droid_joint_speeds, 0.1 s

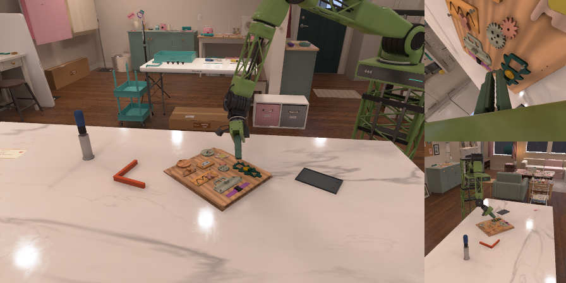R joints 17 69 93 -87 -43 128, 978 -109 58, 44 58 -68, -58 -40 -71, 6. Torso joints 816. Base. Camera 1602 539 593, -54 -71 -45, -79 61 0

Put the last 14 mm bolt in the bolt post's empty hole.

[-0.01, 0.01, -0.40, -0.91, 0.37, -0.24, 1.00, 0.000, 0.000, 0.000, 0.00]
